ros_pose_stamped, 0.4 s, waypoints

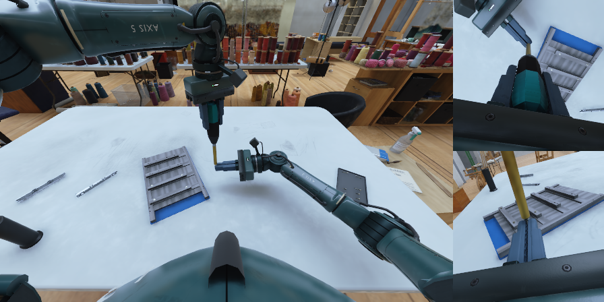R 480 30 84, 0 99 -13, 100 0 0, 2. L 481 39 268, -1 0 -100, -57 82 0, 33. Base. Head 0 42. Camera 113 0 491, 74 0 -67, 0 -100 0
right_pose: {position: {x: 0.4805, y: 0.0297, z: 0.0837}, orientation: {x: -0.531, y: -0.530, z: -0.466, w: 0.469}}
right_gripper: {position: 0.0016}
left_pose: {position: {x: 0.4813, y: 0.0391, z: 0.2681}, orientation: {x: 0.298, y: -0.955, z: 0.000, w: 0.004}}
left_gripper: {position: 0.0334}
base: {forward: 0.0000, left: 0.0000, turn_left: 0.000}
head: {pan: 0.001, tilt: 0.732}

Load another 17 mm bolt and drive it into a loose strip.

right_pose: {position: {x: 0.4805, y: 0.0297, z: 0.0843}, orientation: {x: -0.526, y: -0.525, z: -0.471, w: 0.475}}
right_gripper: {position: 0.0000}
left_pose: {position: {x: 0.4808, y: 0.0391, z: 0.2584}, orientation: {x: 0.298, y: -0.955, z: 0.000, w: 0.004}}
left_gripper: {position: 0.0002}
